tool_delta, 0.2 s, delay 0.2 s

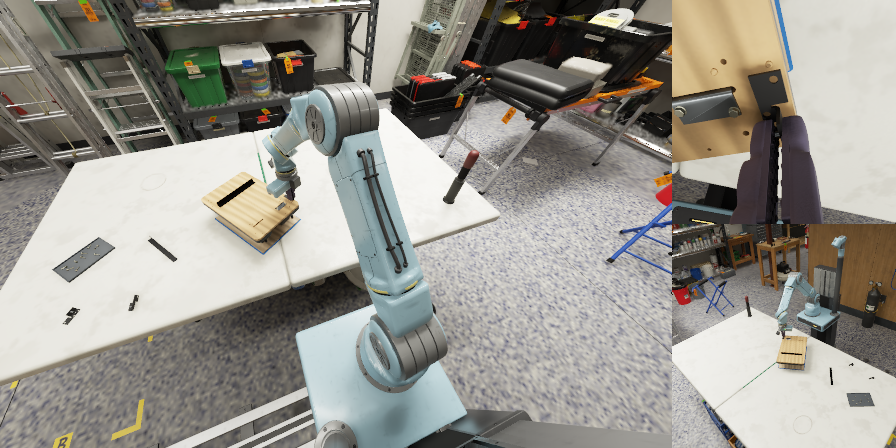R -156 553 568, 1 100 -1, 59 0 81, 4. Base. Camera 676, 0 78 62, 100 0 0

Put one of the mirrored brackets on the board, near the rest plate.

R503499504499499500496
